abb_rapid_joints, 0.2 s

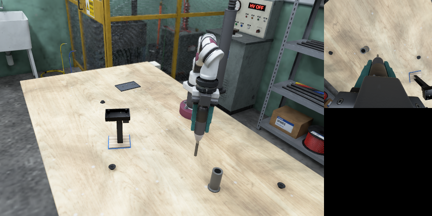R joints -50 50 37 -35 110 -35, 344 418 265, 4 5 -100, 77 -63 0, 36. Camera 830 913 728, -48 -72 -50, -85 52 6
MoveAbsJ [-50.5,49.8,36.7,-35.5,109.6,-35.3], vmax, fine, tool0;
g_MoveTo 35.6;

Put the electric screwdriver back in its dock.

MoveAbsJ [-55.8,51.5,34.0,-35.3,110.0,-36.2], vmax, fine, tool0;
g_MoveTo 0.0;
